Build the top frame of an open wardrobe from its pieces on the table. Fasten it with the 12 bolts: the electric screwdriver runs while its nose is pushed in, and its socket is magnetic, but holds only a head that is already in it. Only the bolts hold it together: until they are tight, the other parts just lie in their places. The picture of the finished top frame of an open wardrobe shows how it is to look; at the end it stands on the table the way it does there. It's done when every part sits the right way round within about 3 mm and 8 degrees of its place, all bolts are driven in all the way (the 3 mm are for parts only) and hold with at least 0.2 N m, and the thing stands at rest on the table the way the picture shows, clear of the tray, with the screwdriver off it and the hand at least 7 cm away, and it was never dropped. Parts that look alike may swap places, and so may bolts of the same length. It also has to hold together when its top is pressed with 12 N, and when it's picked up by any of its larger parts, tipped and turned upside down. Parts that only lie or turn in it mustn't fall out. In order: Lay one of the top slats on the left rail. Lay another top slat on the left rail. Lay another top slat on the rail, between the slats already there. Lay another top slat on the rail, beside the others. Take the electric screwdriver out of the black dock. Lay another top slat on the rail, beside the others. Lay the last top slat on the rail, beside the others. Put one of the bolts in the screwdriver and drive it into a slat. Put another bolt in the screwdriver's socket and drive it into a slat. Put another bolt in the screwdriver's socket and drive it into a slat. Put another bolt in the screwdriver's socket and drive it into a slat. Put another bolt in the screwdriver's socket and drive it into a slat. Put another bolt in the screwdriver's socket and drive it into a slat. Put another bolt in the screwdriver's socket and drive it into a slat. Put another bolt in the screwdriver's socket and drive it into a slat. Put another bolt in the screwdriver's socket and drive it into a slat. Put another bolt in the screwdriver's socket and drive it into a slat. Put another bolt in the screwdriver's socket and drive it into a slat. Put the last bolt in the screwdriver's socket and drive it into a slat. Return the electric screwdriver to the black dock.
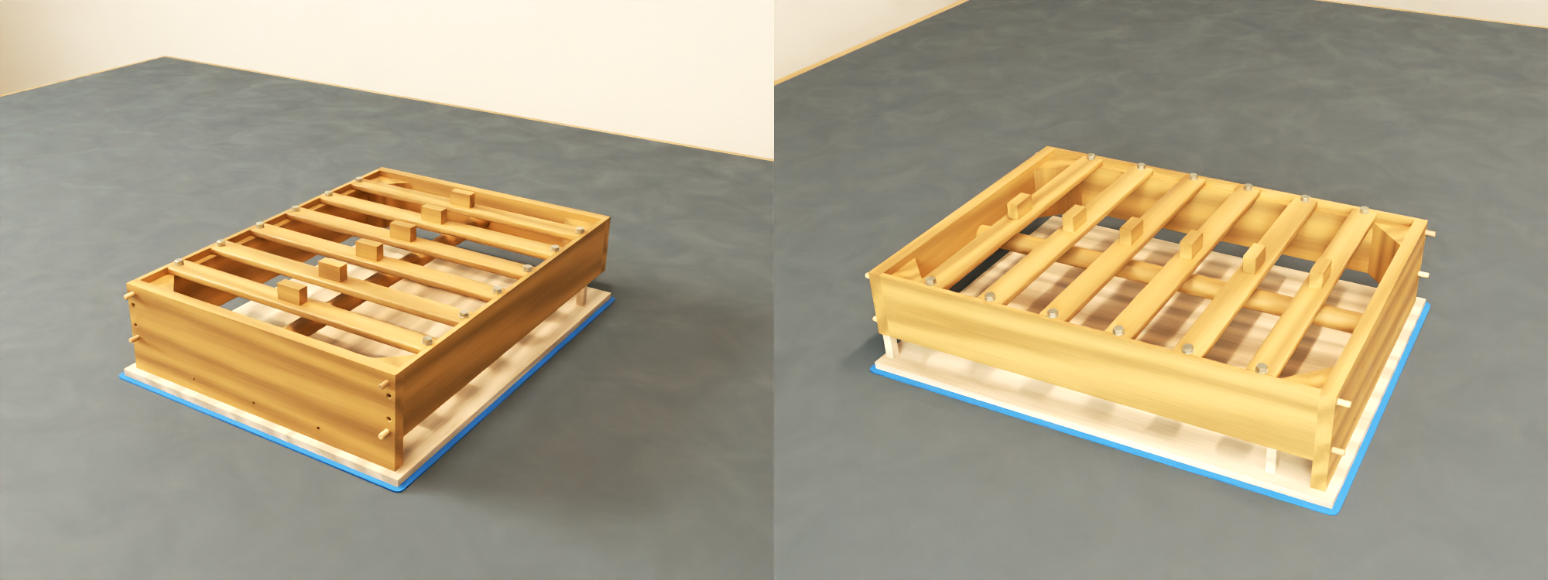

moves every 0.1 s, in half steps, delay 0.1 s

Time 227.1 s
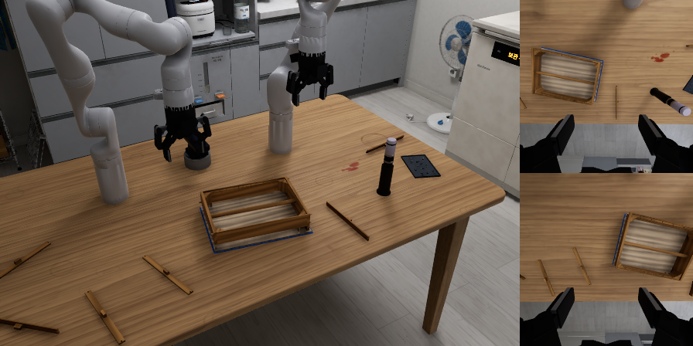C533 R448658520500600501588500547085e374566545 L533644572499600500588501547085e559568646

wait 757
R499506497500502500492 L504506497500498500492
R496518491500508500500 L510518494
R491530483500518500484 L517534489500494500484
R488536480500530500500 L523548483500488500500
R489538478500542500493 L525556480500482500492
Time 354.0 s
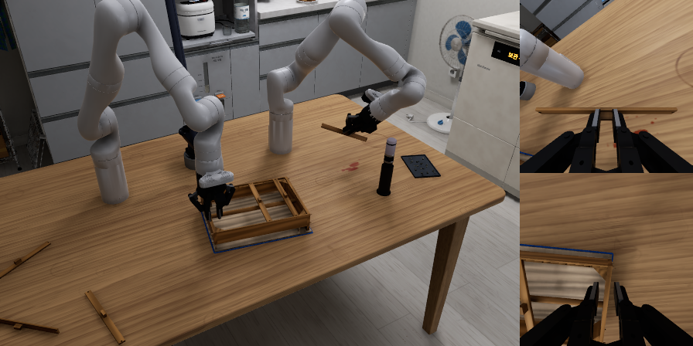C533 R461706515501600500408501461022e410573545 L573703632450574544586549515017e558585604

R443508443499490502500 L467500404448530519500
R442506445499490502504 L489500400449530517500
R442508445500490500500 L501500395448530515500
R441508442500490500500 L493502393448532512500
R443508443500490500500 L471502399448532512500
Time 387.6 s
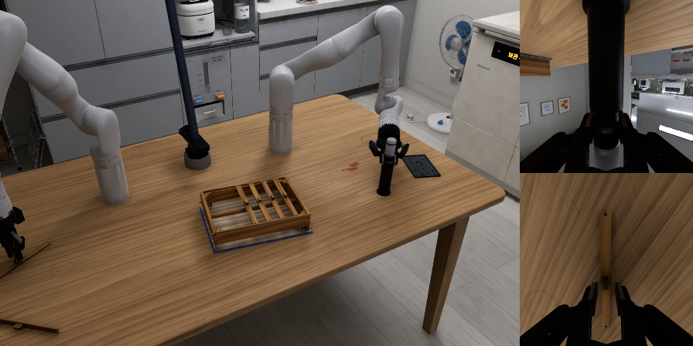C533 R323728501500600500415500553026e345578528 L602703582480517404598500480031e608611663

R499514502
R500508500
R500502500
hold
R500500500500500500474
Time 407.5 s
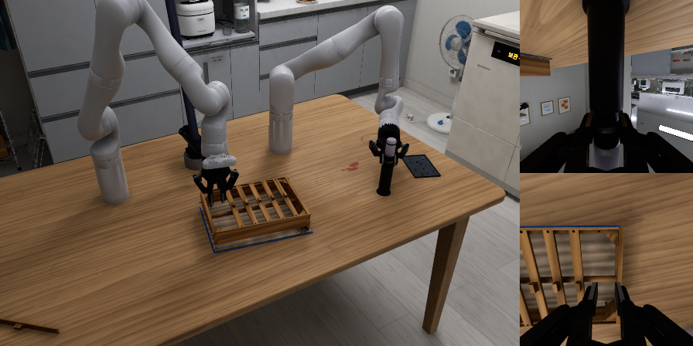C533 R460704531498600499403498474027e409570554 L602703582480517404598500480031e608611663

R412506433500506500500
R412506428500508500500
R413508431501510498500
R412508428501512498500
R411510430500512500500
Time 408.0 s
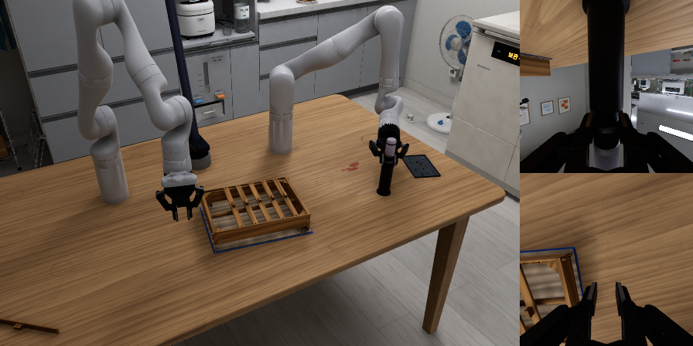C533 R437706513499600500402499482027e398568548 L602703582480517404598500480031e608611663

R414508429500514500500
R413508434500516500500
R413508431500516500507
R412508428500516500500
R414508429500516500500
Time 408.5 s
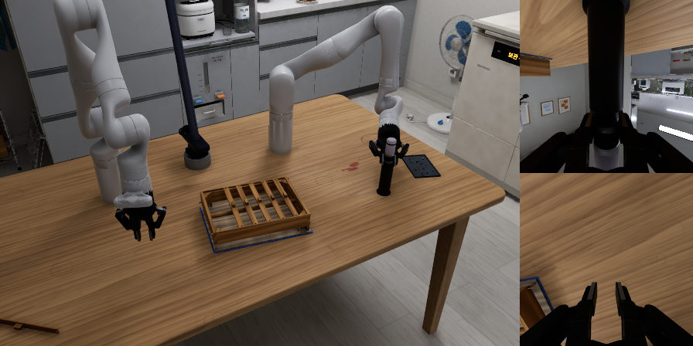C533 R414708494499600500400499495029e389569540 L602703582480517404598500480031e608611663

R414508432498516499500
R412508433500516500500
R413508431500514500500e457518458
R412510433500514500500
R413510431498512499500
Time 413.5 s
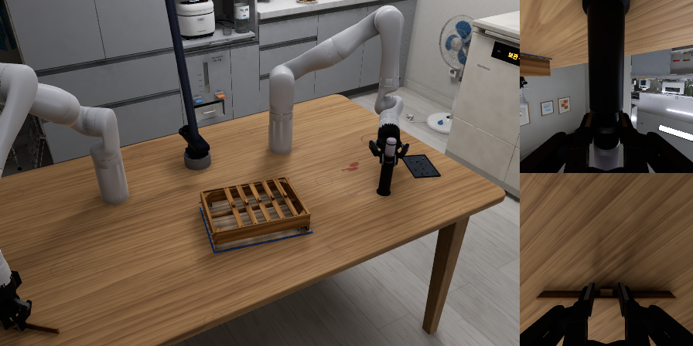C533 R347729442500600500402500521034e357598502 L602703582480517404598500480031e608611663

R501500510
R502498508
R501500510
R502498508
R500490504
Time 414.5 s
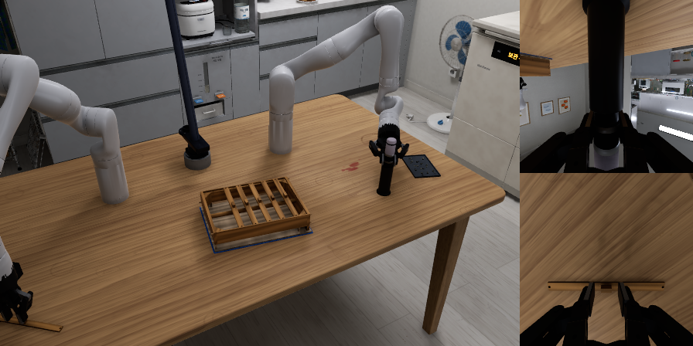C533 R348724445500600499402500521034e357594505 L602703582480517404598500480031e608611663

hold
hold
hold
hold
R500500500
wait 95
R500498500
R500488500
R500478500
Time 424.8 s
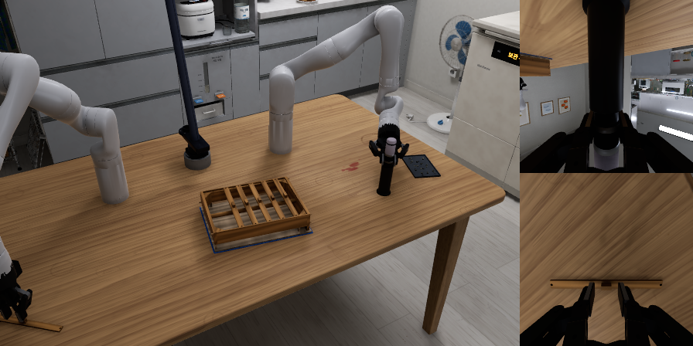C533 R348722445500600500402500521034e358593506 L602703582480517404598500480031e608611663

R500482504
R501496510500496500500
R502502508500486500500
R501498503500474500500
R501500503500462500500
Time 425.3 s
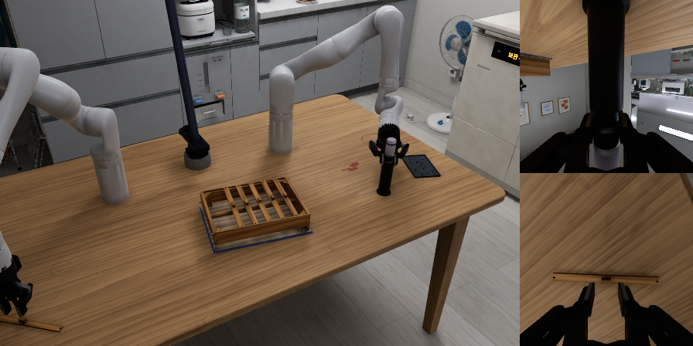C533 R348720446500600499401500511034e357591508 L602703582480517404598500480031e608611663

R501502503500452500500
R501502503500444500500
R499500502501440498500
R502502501501440498500
R500502500500440500492
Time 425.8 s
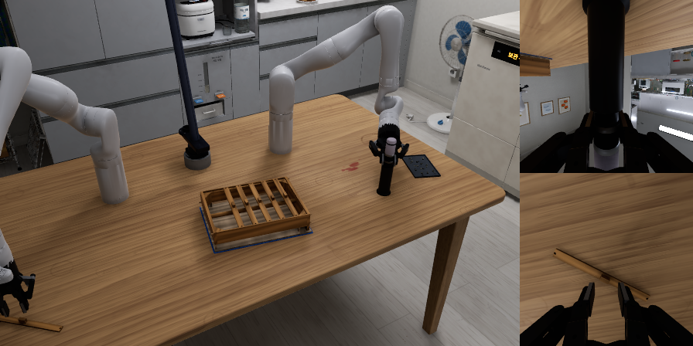C533 R348720447501600500408501461034e351592509 L602703582480517404598500480031e608611663

R502502501500440500500
R500502504502440501500
R500502504502442501500
R501500503500442500500
R499500502501442498500
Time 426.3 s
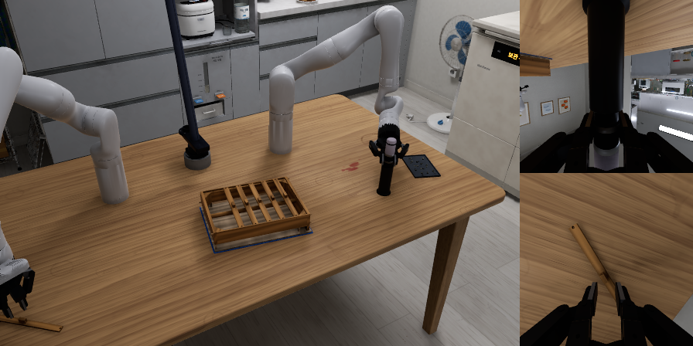C533 R348721447500600500442500418026e346593510 L602703582480517404598500480031e608611663

R500502500501444498500
R502504501500454500500
R502502501500464500500
R501502503500478500500
R498504503500490500500e487504502
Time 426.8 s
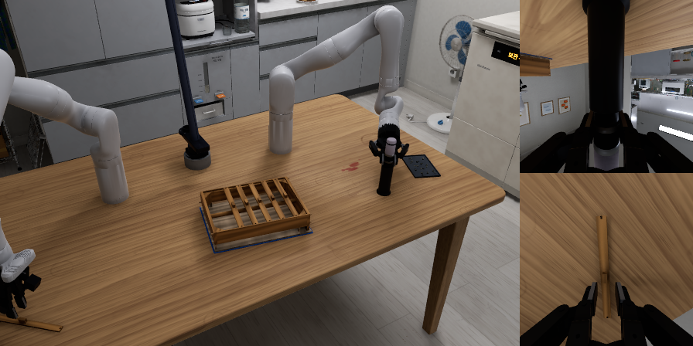C533 R348721448500600501477501403026e341594510 L602703582480517404598500480031e608611663

R500508504500496500500
R501512503
hold
hold
hold
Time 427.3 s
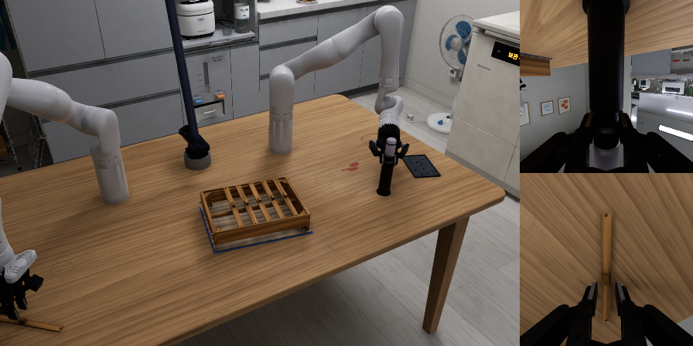C533 R348723448500600501479501402026e340595510 L602703582480517404598500480031e608611663

R500500500
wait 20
R500508500
R502520501
R502530501
R502528501
R500520500
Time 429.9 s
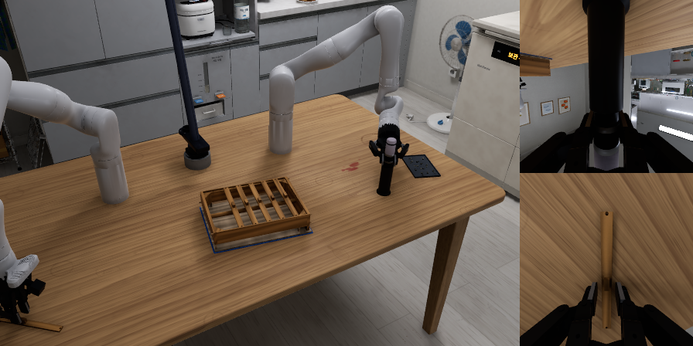C533 R348728448500600501479501402026e340597508 L602703582480517404598500480031e608611663

R500514500
R501508498
hold
R500500500
R500500500500500500474
hold
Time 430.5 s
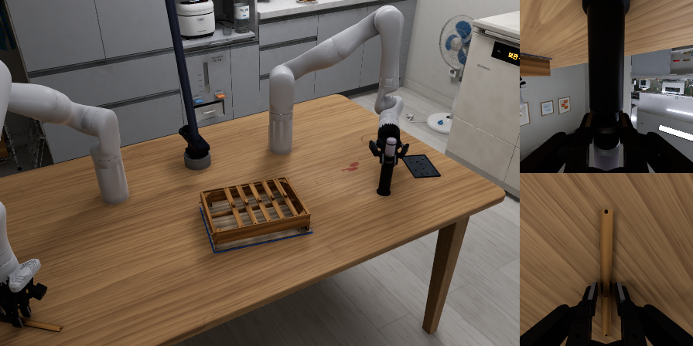C533 R349730448500600501479501402026e340598507 L602703582480517404598500480031e608611663

hold
hold
hold
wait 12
R500490500
R500474500
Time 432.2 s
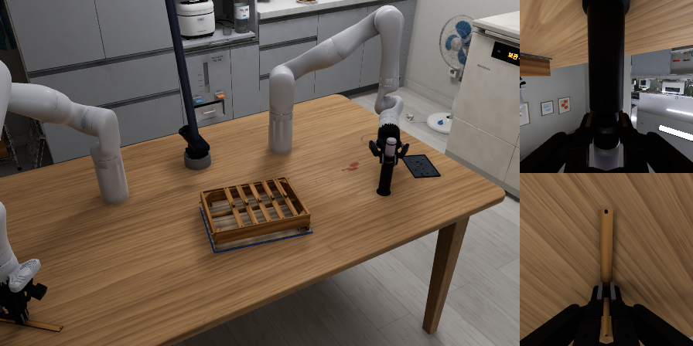C533 R349730448500600501479501402007e340598507 L602703582480517404598500480031e608611663

R500448500
R504426505
R517412514500502500500
R536412529500504500500
R557430545502506501500
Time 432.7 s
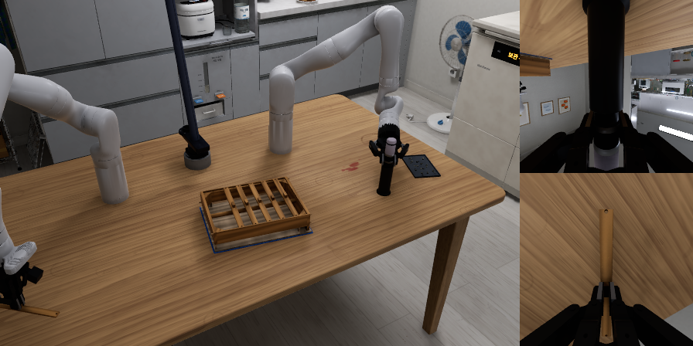C533 R351713450500600500478500403007e343587517 L602703582480517404598500480031e608611663

R574448557502510501500
R581470564502512501500
R582484566500516500500
R586494568501518498500
R587498566500520500500
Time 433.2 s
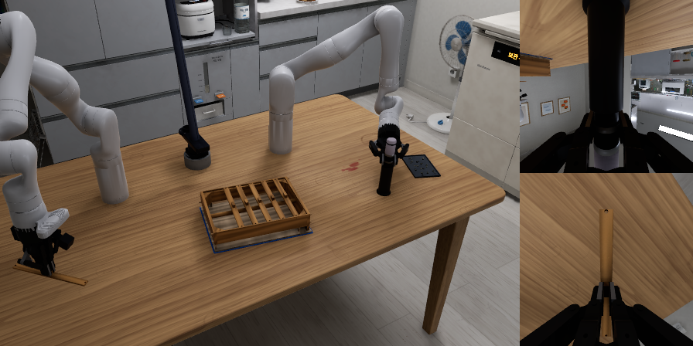C533 R371703466500600500467500406007e356575528 L602703582480517404598500480031e608611663

R588500565502522501500
R585500566502526501500
R584500567502530501500
R586500568500530500500e574478539
R585500566500532500500e588480544
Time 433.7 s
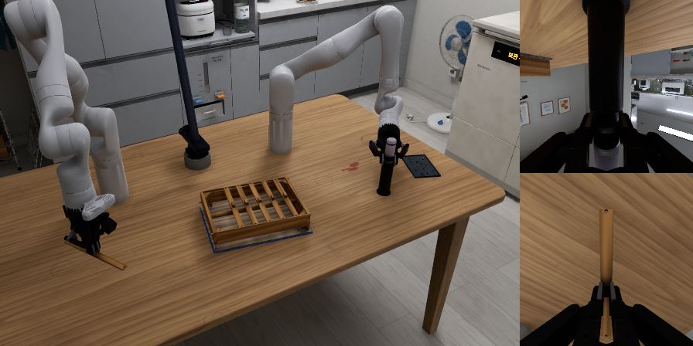C533 R394703484499600502445501416007e372569536 L602703582480517404598500480031e608611663

R583498565499532502500e584484547
R583496565501530503500e576488545
R581498564502530501500e573492545
R581498564502530501500e570494548
R581500564502530501500e567498549
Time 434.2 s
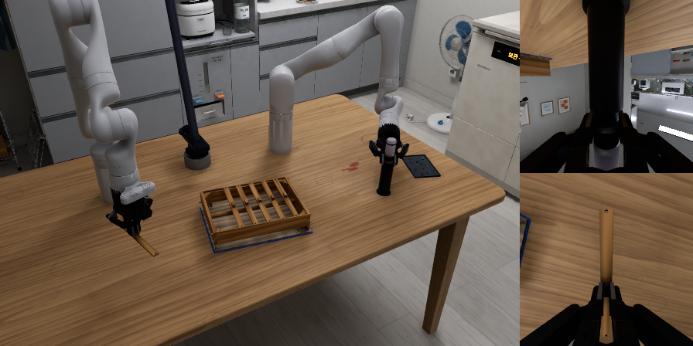C533 R416703501499600503423501436007e392566548 L602703582480517404598500480031e608611663

R582498566502528501500e560500549
R582500566502526501500
R583500565500522500500
R586500564500520500500
R587500566502520501500
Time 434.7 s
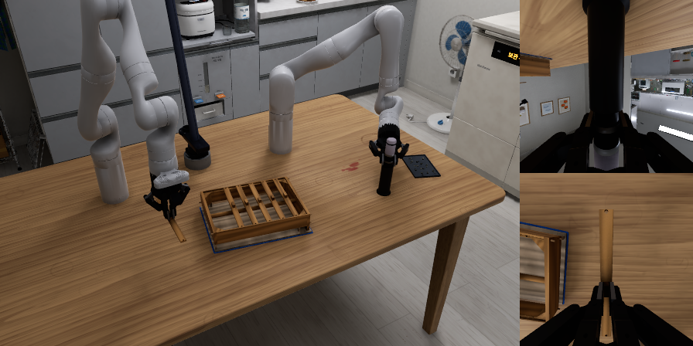C533 R438702518499600504410500456007e405567559 L602703582480517404598500480031e608611663

R586502568502518501500
R582504566500514500500
R579510564501510498500
R570518555501508498500
R551522540500506500500
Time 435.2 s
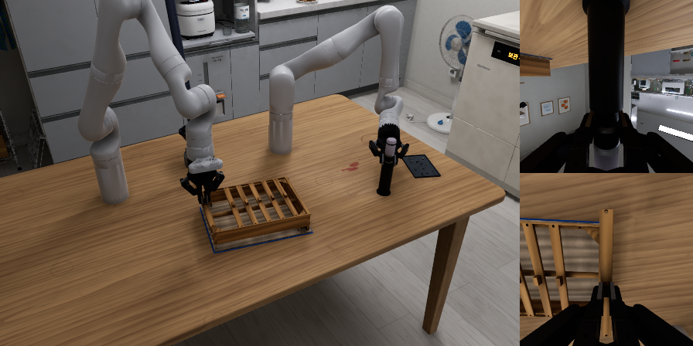C533 R459704536498600505405500469007e416570565 L602703582480517404598500480031e608611663

R534522526500504500500
R518522512
R509520505
R502516501
R500510500
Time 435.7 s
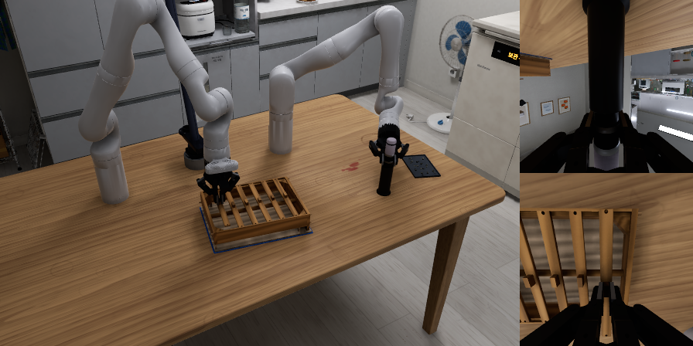C533 R466710541498600505404500472007e422573565 L602703582480517404598500480031e608611663

R500506500
hold
hold
hold
hold
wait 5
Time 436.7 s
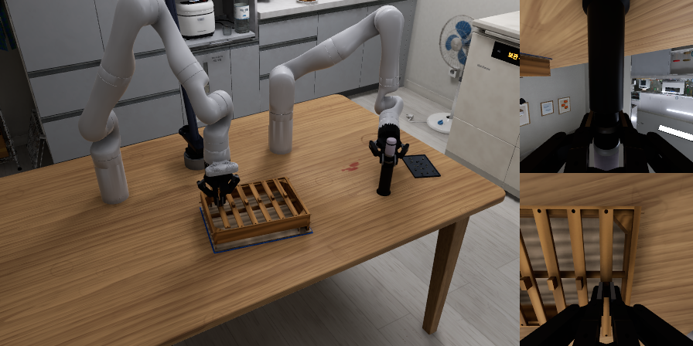C533 R466711541499600505404500472007e422573565 L602703582480517404598500480031e608611663

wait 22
R498504499
R498508499
R498508499
R500506500
R501504498
R502504497
